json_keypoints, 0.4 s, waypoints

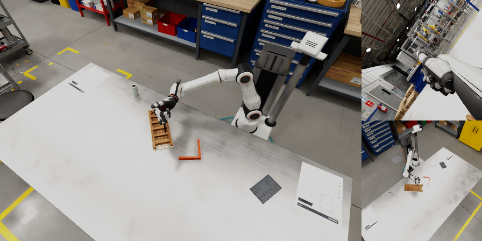R 609 -349 1012, 65 76 8, 75 -65 6, 0, tips 92 135 113, 32 55 90, 8 51 81, -17 51 72, -40 58 90. Base. Camera 1151 50 1847, -54 -32 -78, -51 86 0
{"arm": {"points": [531.7, -439.4, 1002.7, 601.9, -342.0, 1011.5, 617.0, -355.1, 1012.8], "thumb": [92.0, 135.5, 113.2], "index": [31.6, 54.8, 90.2], "middle": [7.9, 50.7, 80.7], "ring": [-16.5, 51.5, 72.1], "little": [-40.0, 57.6, 89.9]}, "base": [0.0, 0.0, 0.000]}

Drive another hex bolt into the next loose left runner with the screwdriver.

{"arm": {"points": [532.0, -439.3, 1001.1, 602.3, -341.7, 1008.0, 617.4, -354.7, 1009.4], "thumb": [91.0, 136.3, 112.9], "index": [32.3, 58.3, 86.0], "middle": [7.6, 54.8, 79.0], "ring": [-16.7, 52.7, 71.5], "little": [-40.2, 59.3, 88.9]}, "base": [0.1, 0.9, 0.000]}
